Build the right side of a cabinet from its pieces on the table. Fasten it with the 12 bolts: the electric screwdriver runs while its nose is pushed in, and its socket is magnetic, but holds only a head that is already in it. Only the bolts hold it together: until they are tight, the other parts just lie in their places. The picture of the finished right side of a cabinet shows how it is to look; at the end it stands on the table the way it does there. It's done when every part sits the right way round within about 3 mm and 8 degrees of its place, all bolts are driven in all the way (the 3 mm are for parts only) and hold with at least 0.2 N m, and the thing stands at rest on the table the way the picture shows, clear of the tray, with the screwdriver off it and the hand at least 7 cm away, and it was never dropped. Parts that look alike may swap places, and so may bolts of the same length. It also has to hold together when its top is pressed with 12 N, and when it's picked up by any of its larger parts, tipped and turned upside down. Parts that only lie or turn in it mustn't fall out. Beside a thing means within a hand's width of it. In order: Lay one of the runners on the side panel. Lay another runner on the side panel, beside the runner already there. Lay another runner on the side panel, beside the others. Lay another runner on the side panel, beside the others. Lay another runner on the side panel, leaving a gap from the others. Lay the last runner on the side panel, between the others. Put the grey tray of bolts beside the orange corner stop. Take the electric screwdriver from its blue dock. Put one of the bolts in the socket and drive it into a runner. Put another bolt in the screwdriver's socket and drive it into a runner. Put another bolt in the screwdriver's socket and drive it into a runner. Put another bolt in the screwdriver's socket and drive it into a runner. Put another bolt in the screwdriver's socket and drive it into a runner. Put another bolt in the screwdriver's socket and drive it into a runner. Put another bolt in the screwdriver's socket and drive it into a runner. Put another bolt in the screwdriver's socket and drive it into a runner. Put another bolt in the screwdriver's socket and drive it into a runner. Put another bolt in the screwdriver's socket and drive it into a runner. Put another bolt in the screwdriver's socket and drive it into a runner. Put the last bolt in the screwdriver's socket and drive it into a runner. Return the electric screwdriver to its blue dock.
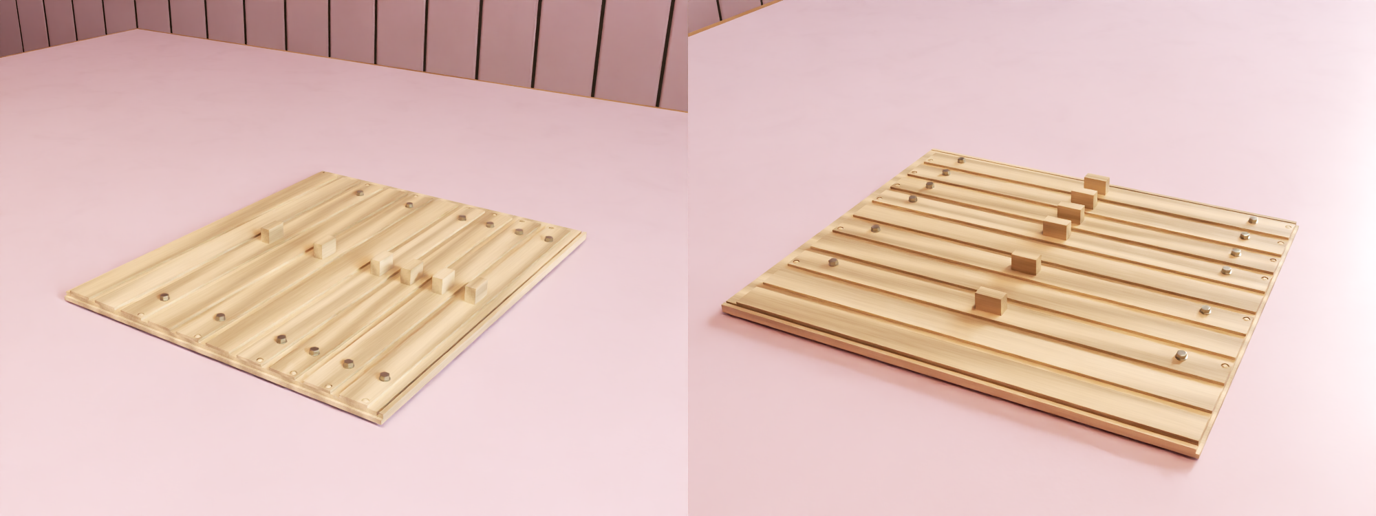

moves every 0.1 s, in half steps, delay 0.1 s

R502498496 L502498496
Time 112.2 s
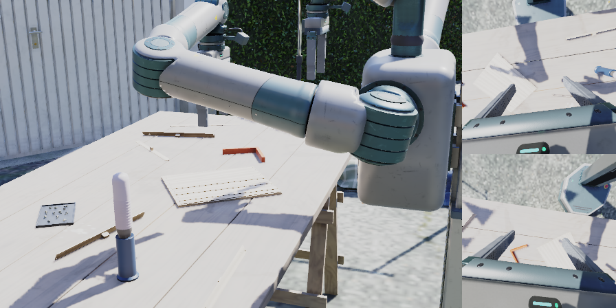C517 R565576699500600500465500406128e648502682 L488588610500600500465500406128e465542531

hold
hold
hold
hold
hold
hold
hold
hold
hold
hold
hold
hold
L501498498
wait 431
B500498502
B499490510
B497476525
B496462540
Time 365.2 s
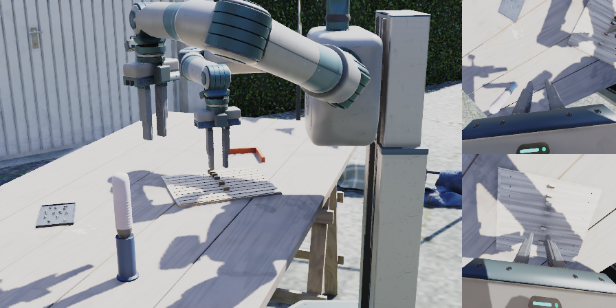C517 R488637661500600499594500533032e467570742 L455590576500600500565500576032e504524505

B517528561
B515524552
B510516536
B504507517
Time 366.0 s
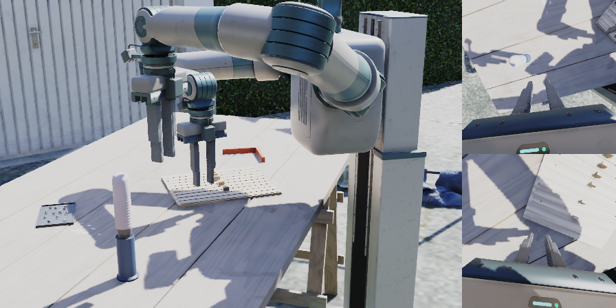C517 R479637628500600500586500551032e443570704 L463590538499600501549500587032e525524480

hold
hold
hold
hold
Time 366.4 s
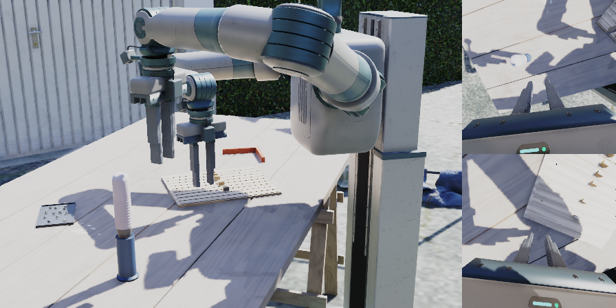C517 R479637627500600500586500551032e443570704 L463591537500600501549499587032e526524479

hold
hold
hold
hold
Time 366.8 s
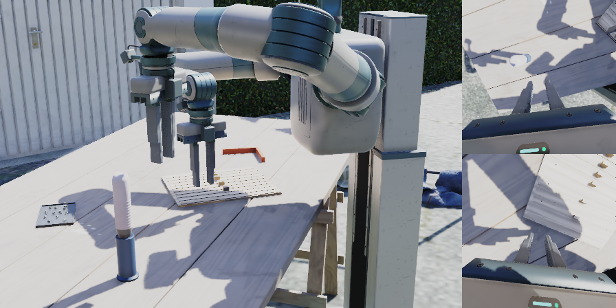C517 R479637628500600500586500551032e443570704 L463590537499600501549500587032e525524480

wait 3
R501498503500500500540
R493500501500500500540
R476500499500502500540
R451500496500506500540
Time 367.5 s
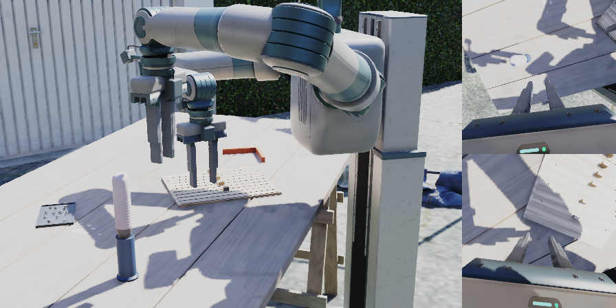C517 R479637628500600500586500551065e443570704 L463590537499600501549500587032e525524480

R423500493500508500540
R399498492499510502522
R384496491499512502500
R377496492499512502500
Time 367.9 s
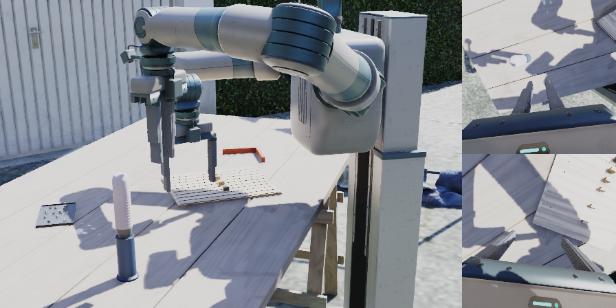C517 R468637626501600501588499548124e443569707 L463590537499600501549500587032e525524480

R374498489499512502500
R372500488499512502500
R371502490499512502500
R371502490499512502500
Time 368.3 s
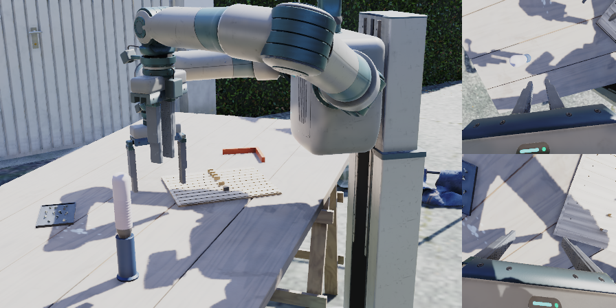C517 R446637624501600500591499541124e443568709 L463590538499600501549500587032e526524479

R373502491498514504500e495496475
R376502490498514504500
R377502492498514504500
R377500492499512502500
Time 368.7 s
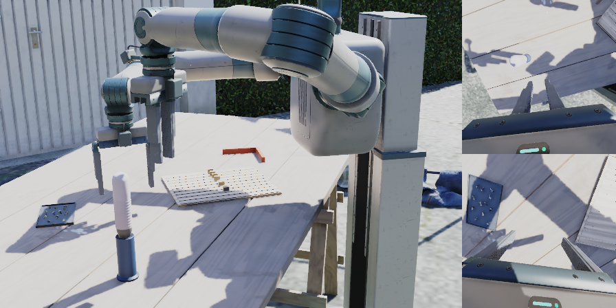C517 R425638622501600500594499534124e443568705 L463591537499600501549500587032e526525480

R376502490501512503500e494496439
R376502490500512504500
R378498489500512504500
R385498492500512504500
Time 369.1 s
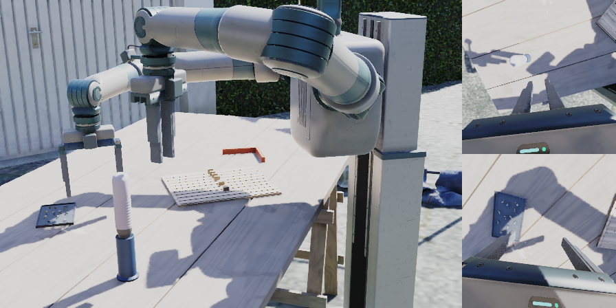C517 R404639620502600500596498527124e442568696 L463590538499600501549500587032e526525480

R394500492498510504500
R413506495500510504500
R437510496
R463512497501504503500
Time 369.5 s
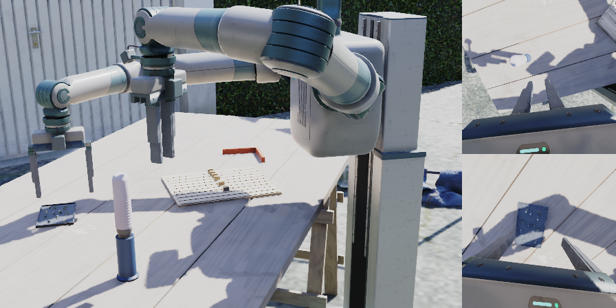C517 R385639618501600499598499521124e442568682 L463591537499600501549500587032e526525480

R483512498
R494510499
R499506502
R501502503
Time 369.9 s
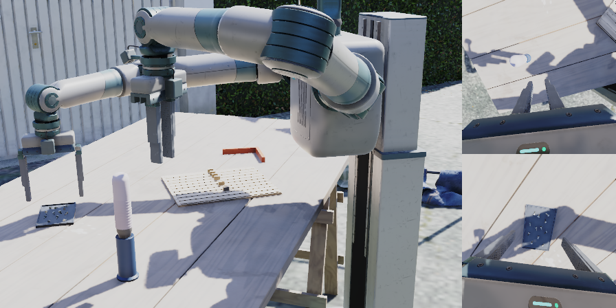C517 R380641617501600500598499519124e442569676 L463590537499600501549500587032e526525480

hold
hold
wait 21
R502500501
R503506504
